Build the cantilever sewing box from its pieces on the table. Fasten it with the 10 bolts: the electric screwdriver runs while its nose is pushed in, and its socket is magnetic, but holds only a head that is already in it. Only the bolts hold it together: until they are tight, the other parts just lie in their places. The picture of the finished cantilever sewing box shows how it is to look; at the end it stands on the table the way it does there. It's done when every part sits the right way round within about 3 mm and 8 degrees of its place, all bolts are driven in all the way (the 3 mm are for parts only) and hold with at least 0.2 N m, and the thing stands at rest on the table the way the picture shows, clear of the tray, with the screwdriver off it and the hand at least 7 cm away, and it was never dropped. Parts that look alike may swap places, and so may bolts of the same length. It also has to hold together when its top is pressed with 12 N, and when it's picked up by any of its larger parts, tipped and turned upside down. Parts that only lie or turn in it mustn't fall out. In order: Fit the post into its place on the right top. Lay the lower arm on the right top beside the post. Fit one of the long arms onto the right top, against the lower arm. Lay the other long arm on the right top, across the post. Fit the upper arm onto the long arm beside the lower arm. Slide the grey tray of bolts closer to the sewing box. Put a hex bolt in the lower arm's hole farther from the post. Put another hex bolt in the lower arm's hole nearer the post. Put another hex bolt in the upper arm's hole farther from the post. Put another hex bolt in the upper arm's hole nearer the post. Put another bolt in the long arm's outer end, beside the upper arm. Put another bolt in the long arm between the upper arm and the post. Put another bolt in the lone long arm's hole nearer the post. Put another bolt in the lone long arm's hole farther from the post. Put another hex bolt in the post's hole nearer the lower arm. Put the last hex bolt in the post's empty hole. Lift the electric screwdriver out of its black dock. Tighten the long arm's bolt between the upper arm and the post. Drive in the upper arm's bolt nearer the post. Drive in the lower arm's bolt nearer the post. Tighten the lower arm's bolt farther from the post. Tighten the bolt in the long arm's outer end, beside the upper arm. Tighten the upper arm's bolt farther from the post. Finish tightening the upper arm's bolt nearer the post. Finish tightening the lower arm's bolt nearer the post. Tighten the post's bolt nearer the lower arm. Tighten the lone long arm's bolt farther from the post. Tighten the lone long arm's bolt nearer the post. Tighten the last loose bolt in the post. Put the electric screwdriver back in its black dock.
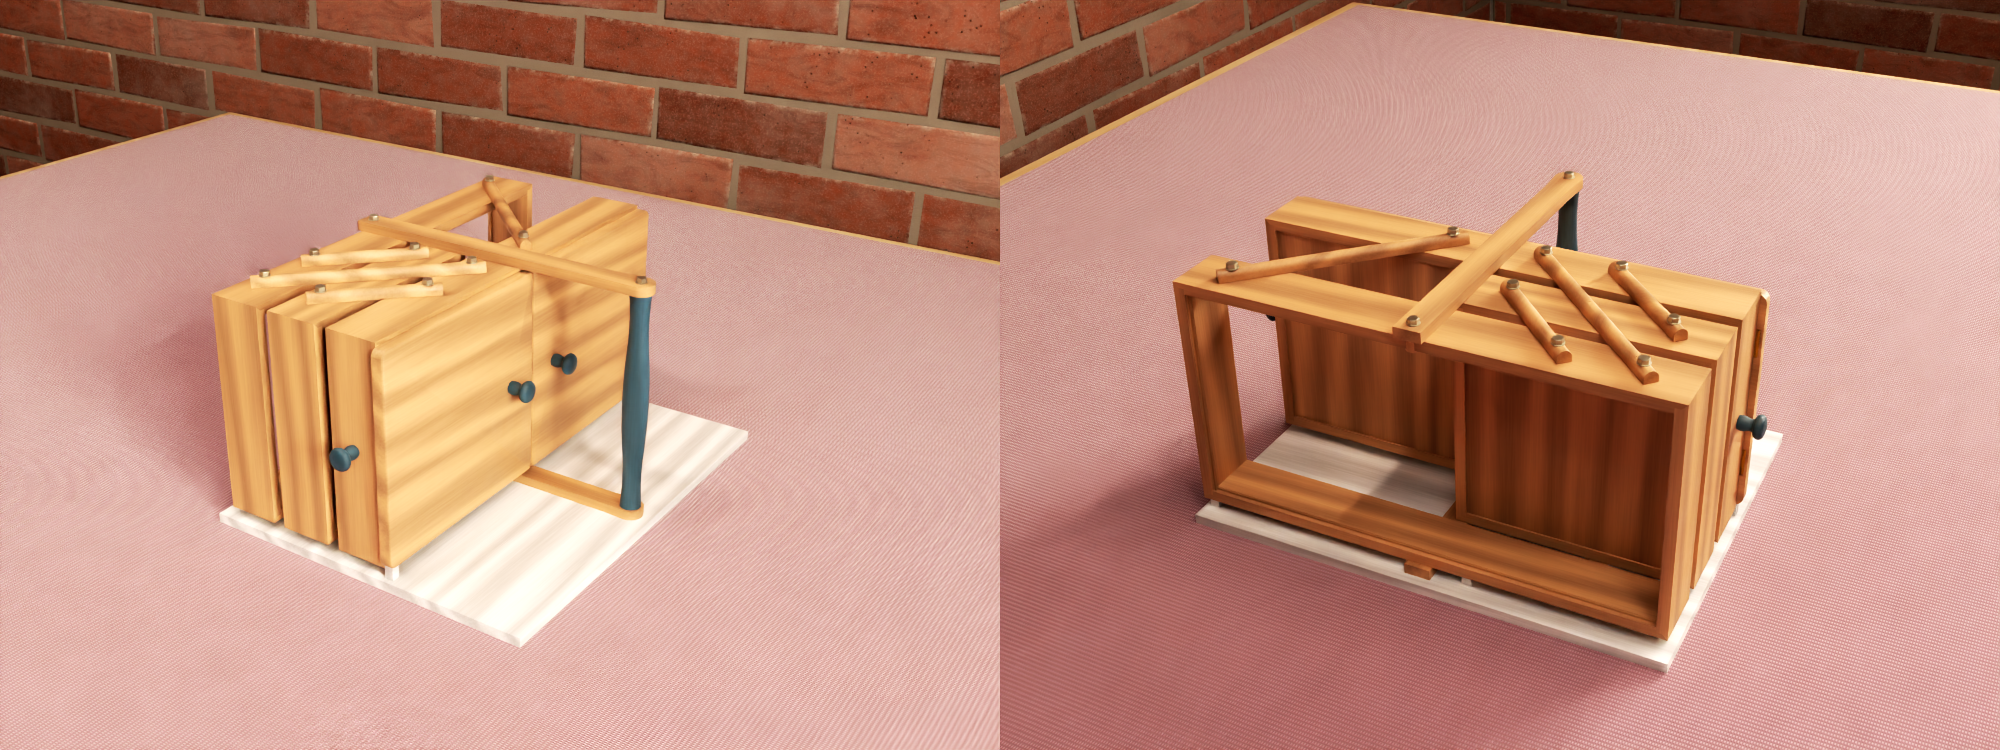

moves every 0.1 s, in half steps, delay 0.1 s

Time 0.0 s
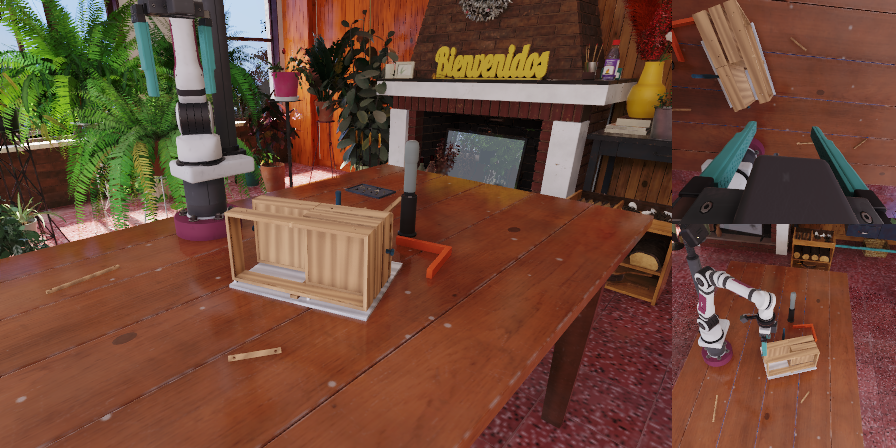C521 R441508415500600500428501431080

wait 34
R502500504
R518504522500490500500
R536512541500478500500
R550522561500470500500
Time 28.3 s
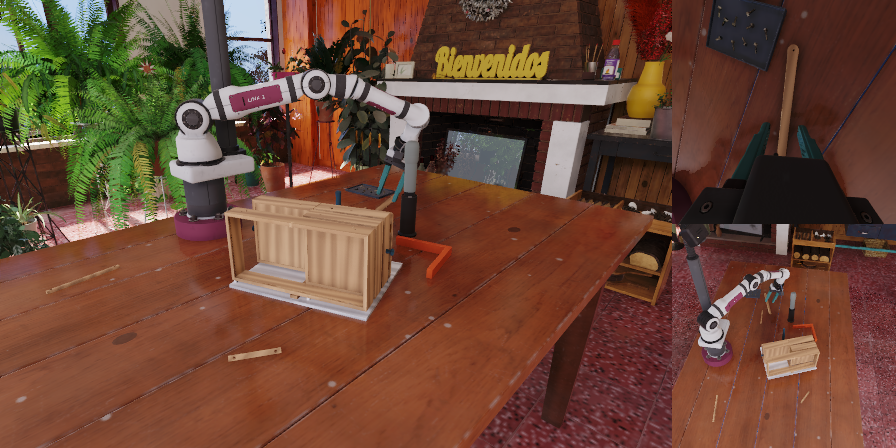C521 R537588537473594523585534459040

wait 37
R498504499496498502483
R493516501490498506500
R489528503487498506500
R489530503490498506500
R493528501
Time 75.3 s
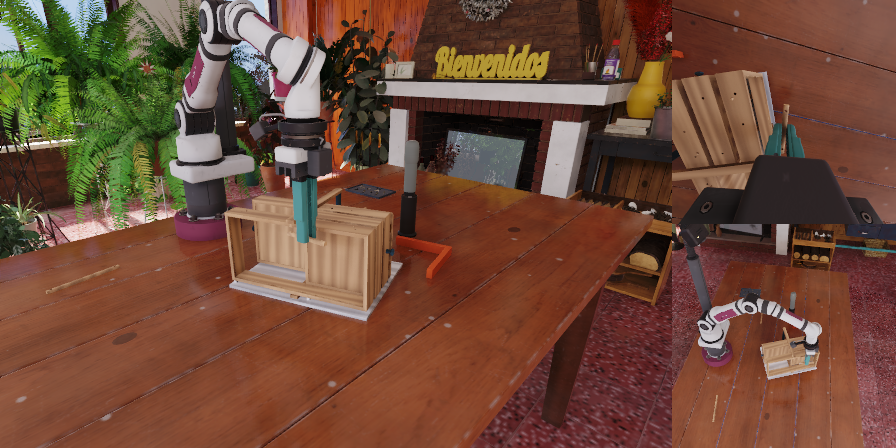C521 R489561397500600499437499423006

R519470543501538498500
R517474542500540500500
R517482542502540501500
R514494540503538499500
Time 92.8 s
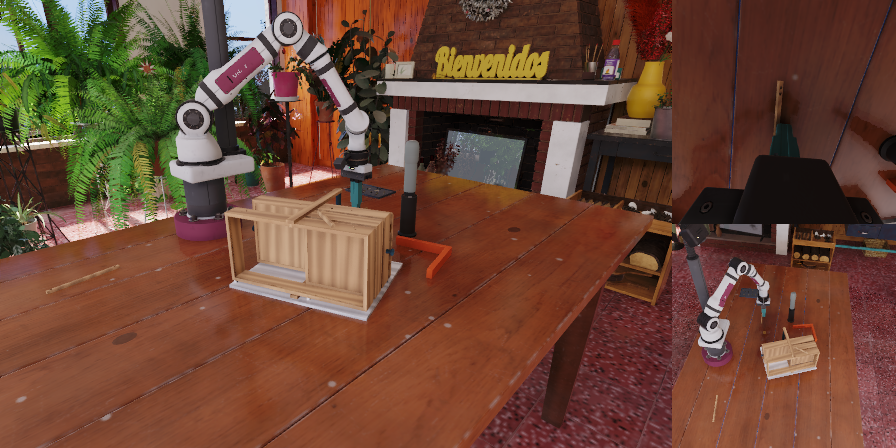C521 R514597521500600500576500435000

R482492515
R482502515
R491510508
R500512500
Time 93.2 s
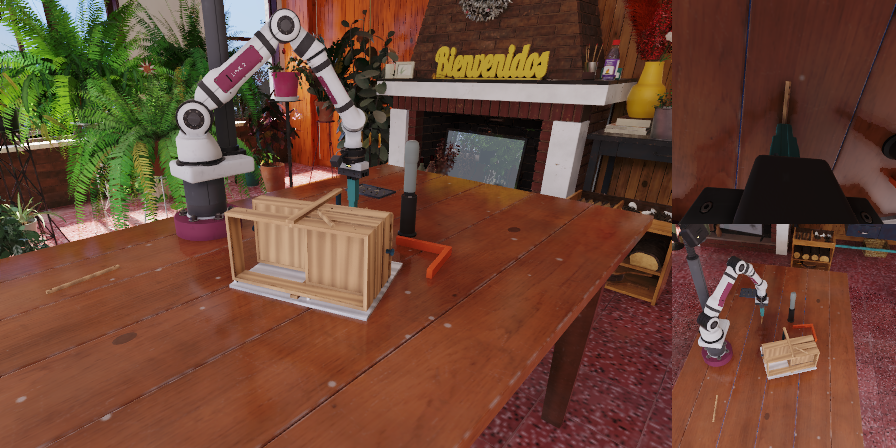C521 R511595523500600500576500435000

R508508493
R513506489
R514506487
R510502490
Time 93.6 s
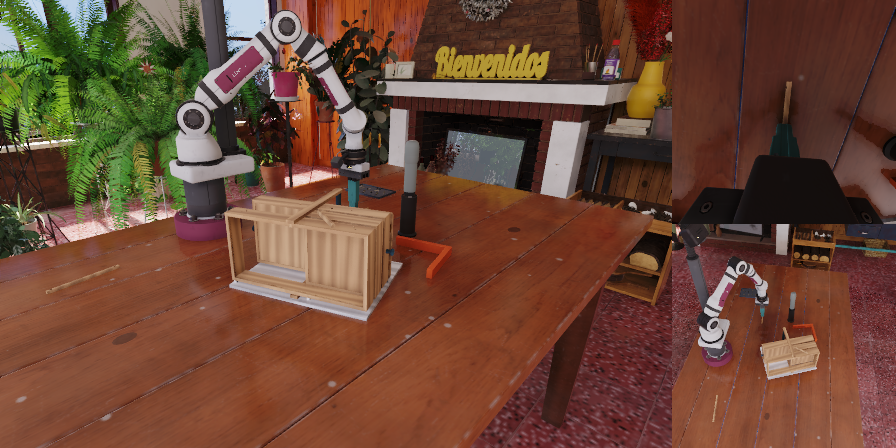C521 R512596522500600500576500435000

R506494494500500500526
R501482498
R496474502
R495478504
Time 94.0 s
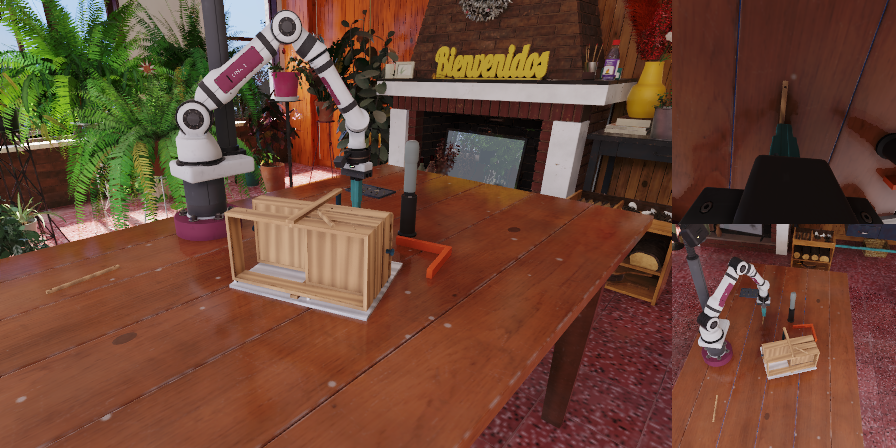C521 R513595521500600500576500435000

hold
hold
hold
hold
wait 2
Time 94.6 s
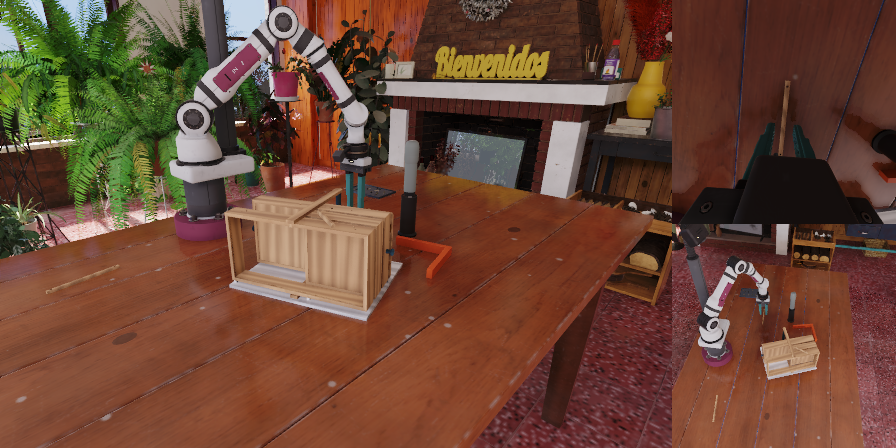C521 R513592521500600500576500435026

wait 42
R500500500500500500489
R500512500
R499528502
R499534502
R500526500
R500514500
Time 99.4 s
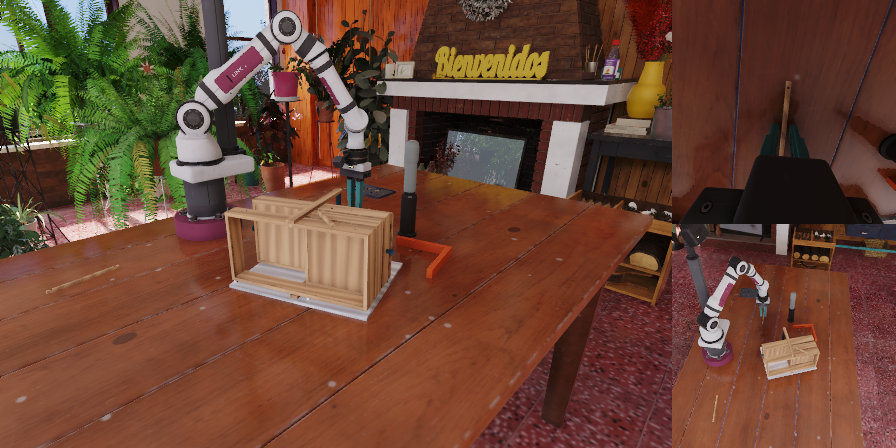C521 R513596521500600500576500435015

R500506500500502500500
hold
R500502500500500500485
hold
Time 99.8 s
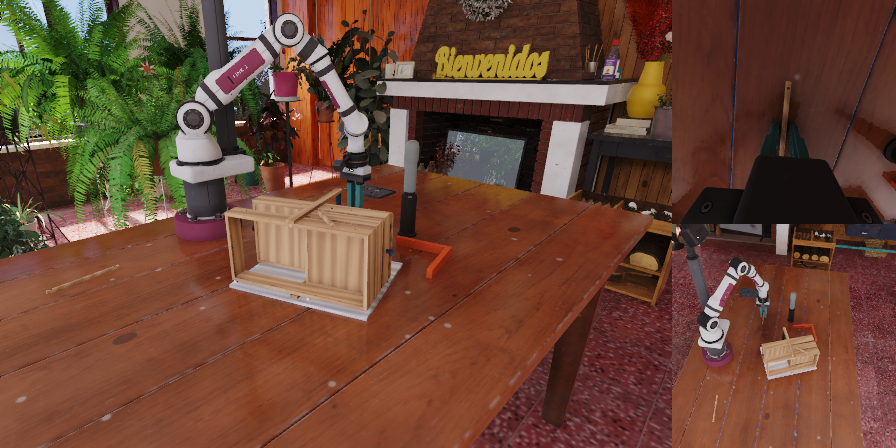C521 R513598521500600500575500434015

hold
hold
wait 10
R500500500
R497482498
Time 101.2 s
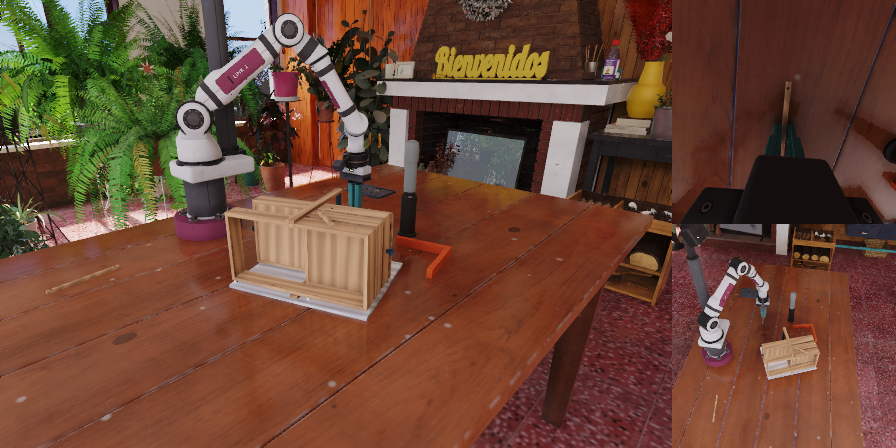C521 R513598521500600500576500434007

R491460495500502500500
R478440483500508500500
R467428470499514502500
R468424454499524502500
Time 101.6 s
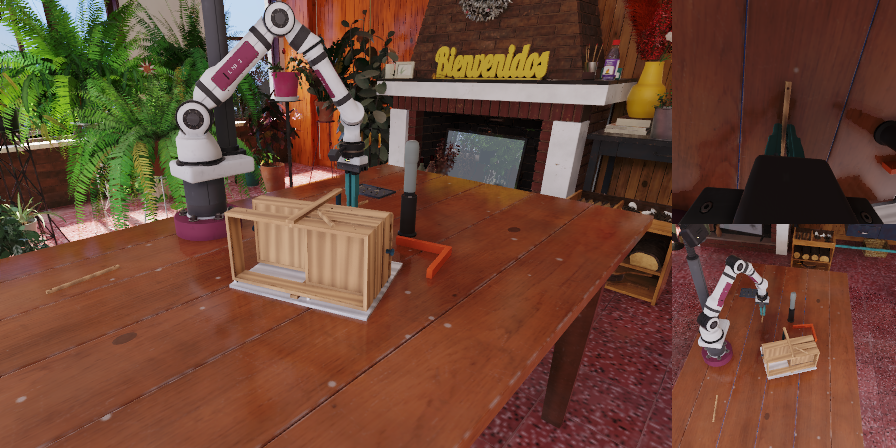C521 R510589519501600500573500432007

R476426445499532502500
R485436441499536502500
R492444440499538502500
R496450442498538503500
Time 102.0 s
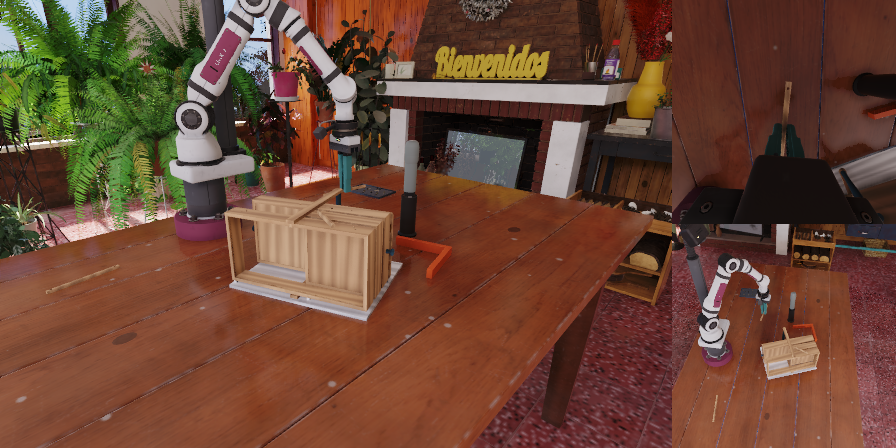C521 R505573506501600501553500415007

R498454443499538502500
R499458442499538502500
R500462443499538502500
R502466444499538502500
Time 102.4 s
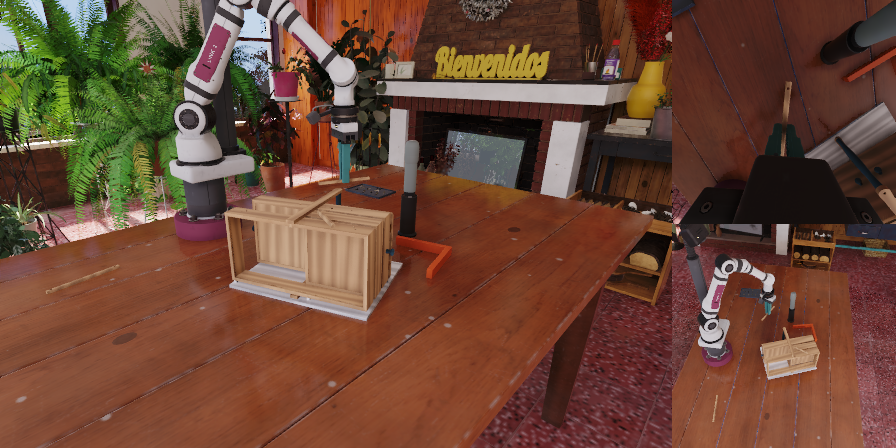C521 R505564495500600501528501404007

R500468443497538501500
R500470443497538501500
R500470443497538501500
R500472440499538502500
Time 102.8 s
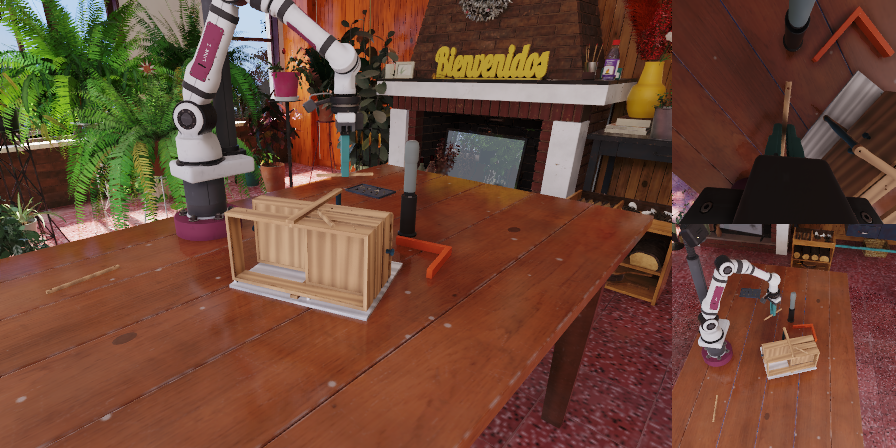C521 R505558485500600501504501400007

R500476440500538500500
R498478439498538499500
R495480440497538501500
R495480440497536501500
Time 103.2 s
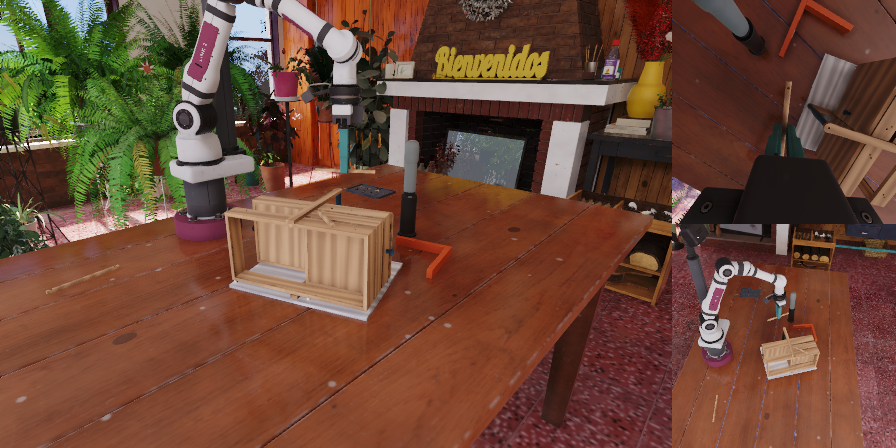C521 R505553472500600501477501403007

R495482440499536502500
R494484437500538500500
R493484436498538499500
R493486436497538501500
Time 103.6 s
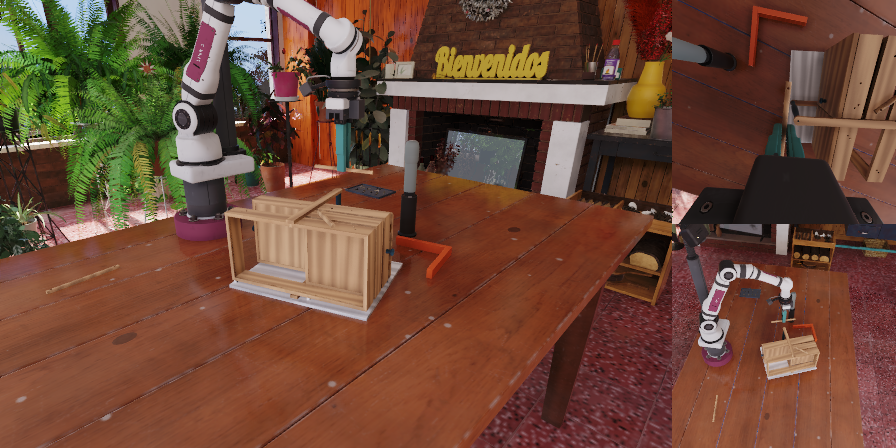C521 R504549458500600501449501414007

R493490436497538501500
R490494432500538500500
R489496430498536499500
R489500430497536501500
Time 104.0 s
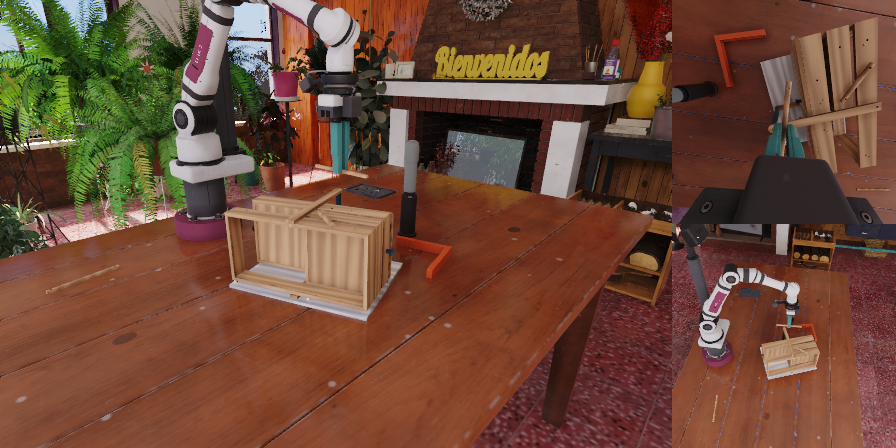C521 R502547445500600501430501429007

R490504428497536501500
R492512422500538500500
R494522418498536499500
R502534420497532501500
